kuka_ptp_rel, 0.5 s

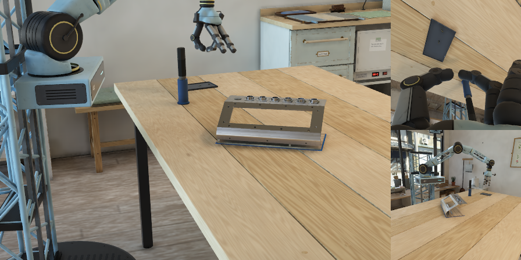R joints -40 54 26 66 -22 70 114, 541 662 167, -6 -9 -99, 68 -74 3, 9, tips 0 -17 157, 30 123 158, 0 15 160, -30 125 157. Torso joints 465. Camera 409 -1680 579, 3 95 -31, 100 -4 -3

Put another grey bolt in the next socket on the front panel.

PTP_REL {A1 -5.53, A2 9.86, A3 -1.00, A4 -11.28, A5 0.02, A6 1.41, A7 5.47}
GRIP(8.9)
SET_torso({t1 -1.1})
